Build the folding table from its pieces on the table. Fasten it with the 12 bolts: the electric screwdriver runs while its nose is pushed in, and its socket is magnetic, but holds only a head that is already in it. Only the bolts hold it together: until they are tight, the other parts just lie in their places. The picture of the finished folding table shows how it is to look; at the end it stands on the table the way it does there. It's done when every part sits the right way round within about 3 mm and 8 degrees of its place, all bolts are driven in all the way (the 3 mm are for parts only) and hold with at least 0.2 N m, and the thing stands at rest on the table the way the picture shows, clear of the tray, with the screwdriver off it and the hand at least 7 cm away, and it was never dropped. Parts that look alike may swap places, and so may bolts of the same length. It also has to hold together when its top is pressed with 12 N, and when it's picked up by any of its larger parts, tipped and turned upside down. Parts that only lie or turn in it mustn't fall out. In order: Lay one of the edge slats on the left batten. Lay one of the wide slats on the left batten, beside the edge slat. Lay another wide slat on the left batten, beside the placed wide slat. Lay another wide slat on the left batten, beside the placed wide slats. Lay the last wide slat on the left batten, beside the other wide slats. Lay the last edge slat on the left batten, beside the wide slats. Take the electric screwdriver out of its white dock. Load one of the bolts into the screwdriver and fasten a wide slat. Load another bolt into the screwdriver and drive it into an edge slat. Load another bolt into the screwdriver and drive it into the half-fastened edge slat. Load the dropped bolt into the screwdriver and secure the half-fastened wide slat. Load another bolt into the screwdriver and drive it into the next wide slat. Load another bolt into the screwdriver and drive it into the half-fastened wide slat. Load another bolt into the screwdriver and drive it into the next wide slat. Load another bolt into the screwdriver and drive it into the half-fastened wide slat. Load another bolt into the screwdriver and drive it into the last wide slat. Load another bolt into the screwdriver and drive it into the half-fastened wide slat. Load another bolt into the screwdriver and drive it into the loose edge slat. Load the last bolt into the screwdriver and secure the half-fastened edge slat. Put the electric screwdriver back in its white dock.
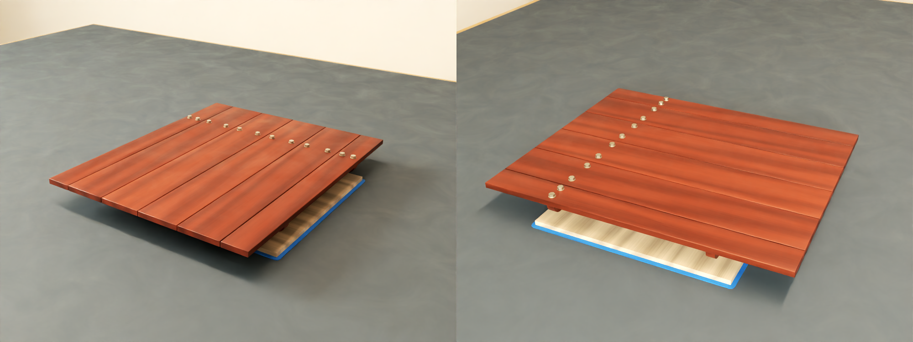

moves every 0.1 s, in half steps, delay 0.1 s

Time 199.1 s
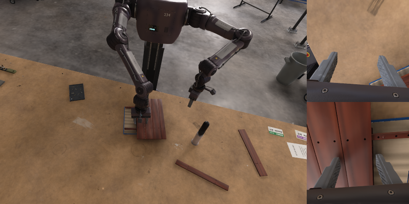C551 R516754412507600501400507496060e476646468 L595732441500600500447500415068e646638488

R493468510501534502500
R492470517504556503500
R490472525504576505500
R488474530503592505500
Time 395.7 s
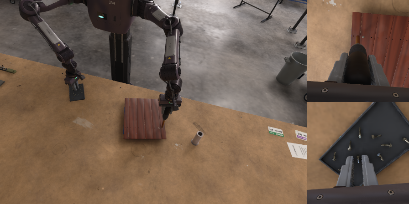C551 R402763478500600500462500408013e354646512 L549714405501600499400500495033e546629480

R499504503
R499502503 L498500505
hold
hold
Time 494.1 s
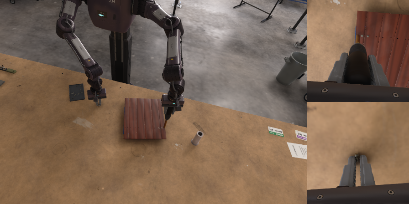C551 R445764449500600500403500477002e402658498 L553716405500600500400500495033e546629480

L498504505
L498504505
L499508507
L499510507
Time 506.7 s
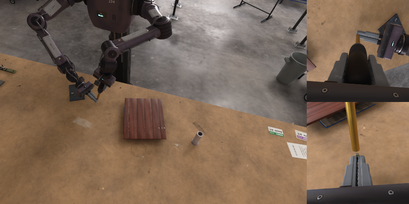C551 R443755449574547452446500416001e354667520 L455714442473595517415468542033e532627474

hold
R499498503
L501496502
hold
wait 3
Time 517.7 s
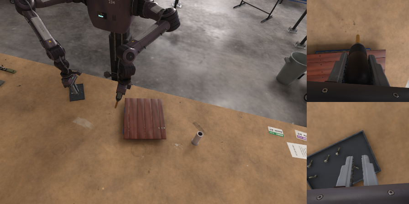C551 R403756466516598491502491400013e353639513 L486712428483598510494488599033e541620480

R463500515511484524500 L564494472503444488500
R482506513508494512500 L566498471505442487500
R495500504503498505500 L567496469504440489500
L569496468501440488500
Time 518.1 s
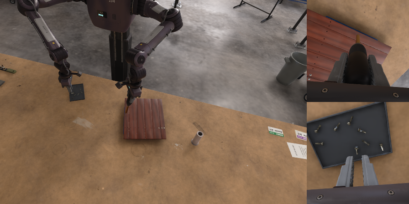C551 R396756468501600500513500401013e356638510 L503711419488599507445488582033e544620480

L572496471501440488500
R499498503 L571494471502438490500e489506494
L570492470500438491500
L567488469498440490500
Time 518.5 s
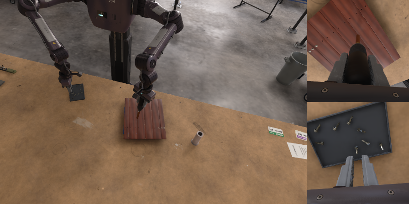C551 R396756468500600500513500401013e356638510 L518711413493600504415492552033e544622480

L568492470498440490500
L563494475498446492500
L552498480499454494500
L538504487497464495500
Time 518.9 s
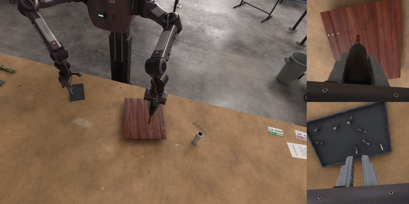C551 R396756468500600500513500401013e356638510 L532710405498600501401498511033e542625478

L525506493498476496500
L513504499499488498500
L502504504
hold
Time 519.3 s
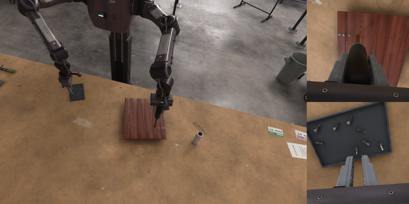C551 R396756468500600500513500401013e356638510 L537713403500600500400500495033e541627477

hold
hold
hold
hold
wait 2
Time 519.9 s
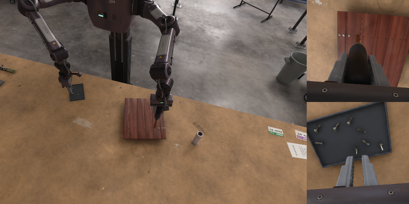C551 R396756468500600500513500401013e356638510 L537713403500600500400500495033e541627477

hold
hold
hold
hold
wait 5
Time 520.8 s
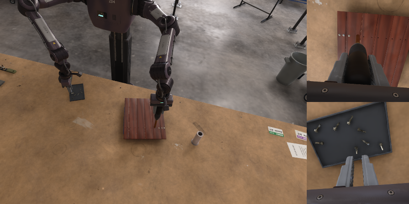C551 R396756468500600500513500401013e356638510 L537713403500600500400500495033e541627477

hold
hold
hold
hold
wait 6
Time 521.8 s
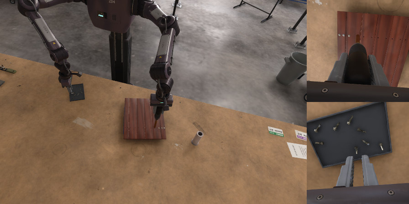C551 R396756468500600500513500401013e356638510 L537713403500600500400500495033e541627477

hold
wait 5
L499496507
R500504504 L499500512
R503510505499502498500 L499502516
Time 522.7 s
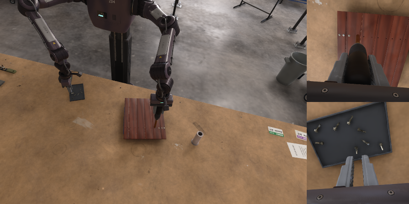C551 R396756468500600500513500401013e356638510 L537713404500600500400500495033e542627478

R504516505499504498500 L500502513
R504520505500504500500
R504520505 L498500505
R503520505498502501500e505524497 L498500505
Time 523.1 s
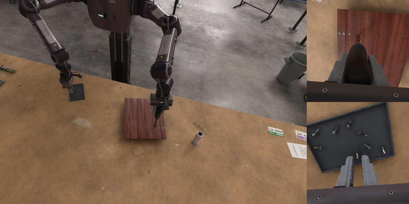C551 R397761469501600500511500401013e358641509 L538714405500600500400500495033e543628478

R499514503 L500500504
R499510503e501520502 L500502504
hold
R499502503
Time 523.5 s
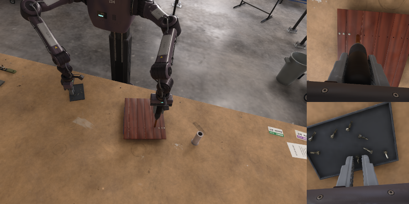C551 R398763469500600499510499400013e357645510 L538714405500600500400500495033e543628478

hold
R499500503
hold
hold
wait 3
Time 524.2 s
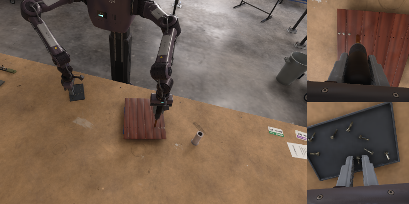C551 R398763469500600499510499401013e357645510 L538714405500600500400500495033e543628478

hold
L500498504
L499498503
L499500503
L498500501
hold
L498498501
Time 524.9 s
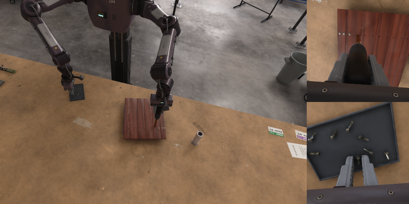C551 R398763469500600499510499401013e357645510 L538715404500600501400500495033e542628478

L498494501497500499500
L498496505
L498496510
hold
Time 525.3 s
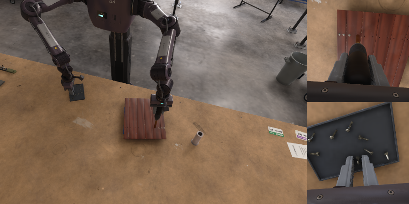C551 R398763469500600499510499401013e357645510 L538715404500600500400500495033e543628478

hold
hold
hold
hold
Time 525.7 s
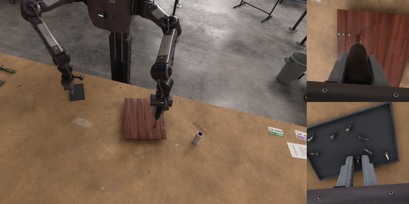C551 R398763469500600499510499401013e357645510 L538715405500600500400500495033e543628478

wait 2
L500498504
L499500503
L497502504
L498502505
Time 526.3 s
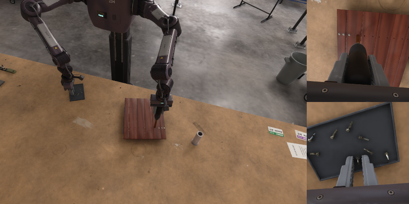C551 R398763469500600499510499401013e357645510 L538716404500600500400500495033e543629478

L498504505
L498504505
L498508505
L500510504
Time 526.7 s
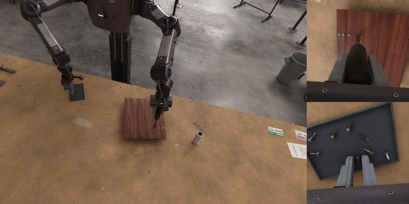C551 R398763469500600499510499401013e357645510 L537717405500600499400500495033e543629478

L499510503
L499512503
L498510505499500498500
R500500500500500500496 L500510504
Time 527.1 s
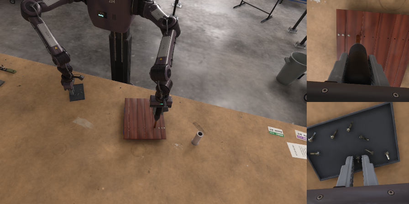C551 R397763469500600499510499401013e357645510 L537717405501600500400501495033e543629478

hold
hold
R499498503500500500506 L499510503
R499498503500500500490 L500510504
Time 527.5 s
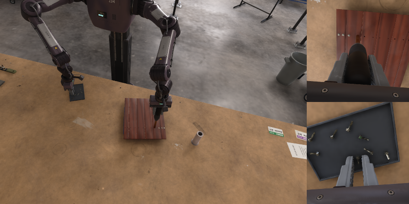C551 R398763469500600499510499401009e357645510 L537718405501600500400501495033e542630478

L500510504
hold
L502510504
hold
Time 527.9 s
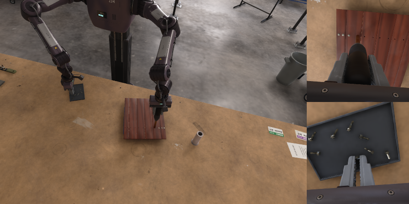C551 R397763469500600499510499401006e357645510 L537718405501600500400501495033e542630478

hold
hold
R500498500500500500507 L499510503
hold
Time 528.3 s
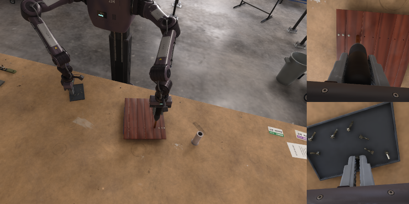C551 R397763469500600499510499401006e357645510 L537718405501600500400501495033e542630478

hold
L502510504
R501496502
R502494504500494500500
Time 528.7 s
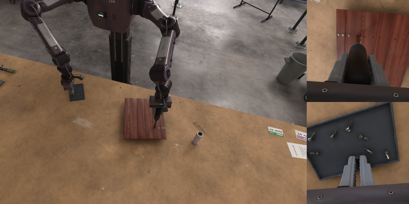C551 R397763469500600499510499401006e357645510 L537718405501600500400501495033e542630478

R504494505500478500500
R505496506500472500500
R505500506500478500500 L502510504
R503502505500486500514
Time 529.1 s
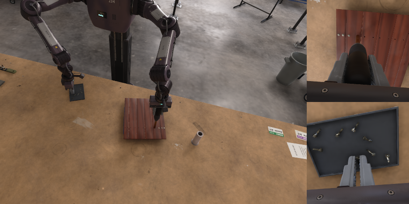C551 R398762470500600499525499403006e358643509 L537718405501600500400501495033e542630478

R501500502500494500507
L500510504
hold
hold
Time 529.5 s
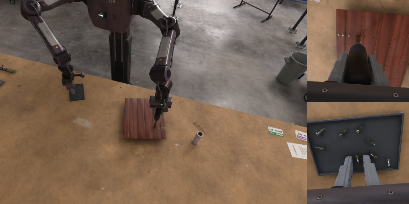C551 R398763470500600500529499404020e358643509 L537718405501600500400501495033e542630478

R501500502
R501498502
R498492501
R497484499500500500495
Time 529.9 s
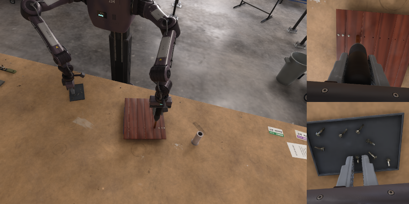C551 R399762470500600500529499404013e358643509 L537718405501600500400501495033e543630478

R496474500
R494470501
R494472501 L502510504
R496482500
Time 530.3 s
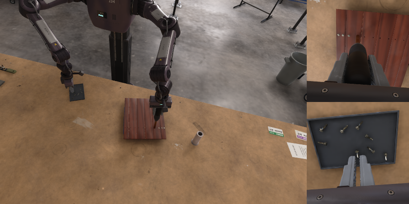C551 R397757470500600499529499404006e356639510 L537719405501600500400501495033e542630478

R498492501
hold
hold
hold
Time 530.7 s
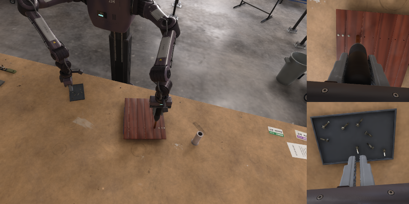C551 R397755470501600500529499404006e355639510 L537719405500600500400500494033e542630478

hold
hold
hold
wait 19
R500502500 L500506504
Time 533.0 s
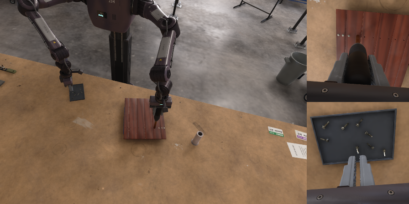C551 R397755470501600500529500404006e355639510 L537719405501600500400501495033e542630478

R501506502 L500504504
R499512503500498500500 L500496504
R497518504500496500500 L502484504
R497520504500496500500 L501474502e488486497
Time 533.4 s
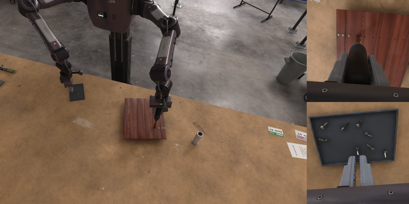C551 R397758470500600500531500405006e356640510 L537718405500600500400500495033e543630478

R500522504500496500500 L499456503
R498518505 L496454506
R496514506 L496464506
R497512504 L498480505
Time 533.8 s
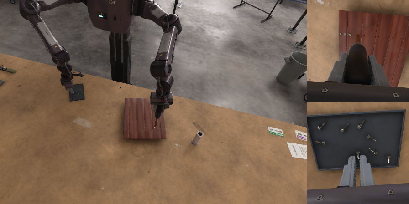C551 R397763470500600500532500405006e357643510 L538709404501600499400501495033e543625479

R500508500 L500490504
R499508503
L497496504
hold
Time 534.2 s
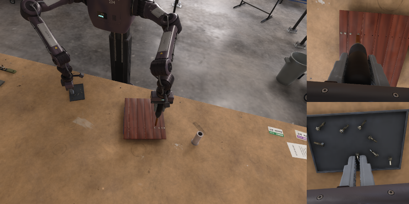C551 R397764470500600500532500405006e357644509 L538709404501600499400501495033e543625479

R499500503499498498504
R499500503499498498504
R499500503500500500504
R497500504500500500496 L498496505501500502500
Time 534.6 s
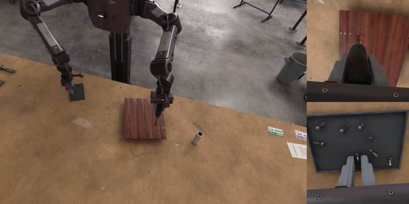C551 R397764470501600500533500406010e357644510 L538709404501600499400501495033e543625479

hold
L498496505
hold
hold
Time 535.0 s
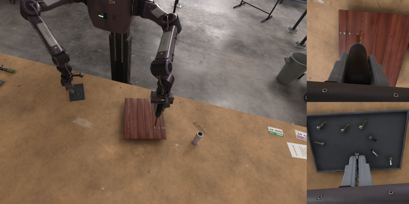C551 R397764470501600500533500406003e357644510 L538709404500600500400500495033e542625479

R500500500500500500495
hold
hold
hold
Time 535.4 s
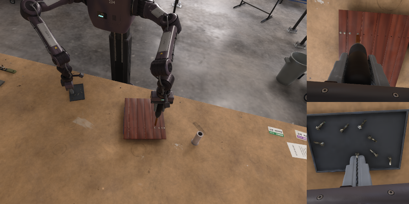C551 R397764470501600500533500406001e357644509 L538709404500600500400500495033e542625479

hold
hold
hold
hold
hold
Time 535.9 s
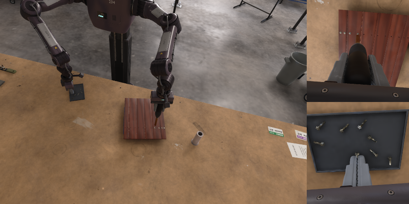C551 R397764470501600500533500406000e357644509 L538709404500600500400500495033e542625479

hold
hold
hold
hold
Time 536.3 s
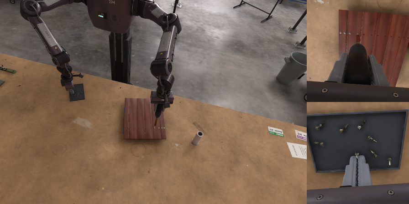C551 R397764470501600500533500406001e357644509 L538709404500600500400500495033e542625479

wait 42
R497498504 L494496507
R499492503 L484494512500502500500
R508484498496504495500 L467494520501506502500
R523476492491514486500 L446494530503510505500
